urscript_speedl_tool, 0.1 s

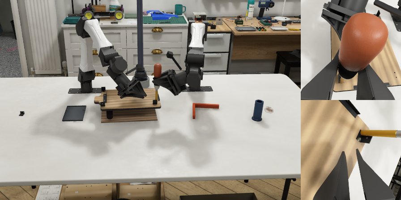R -29 718 1502, 65 71 -25, 59 -69 -41, 17. L 24 629 1479, -89 45 11, 11 -2 99, 29. Camera 835, 0 44 90, 100 0 0

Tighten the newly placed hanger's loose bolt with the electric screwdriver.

speedl(in_tool([0.000, 0.000, 0.000, 0.00, 0.00, 0.00]), a=5) # right
rq_move(197) # right
speedl(in_tool([0.015, -0.001, -0.010, -0.01, 0.04, -0.02]), a=5) # left
rq_move(190) # left
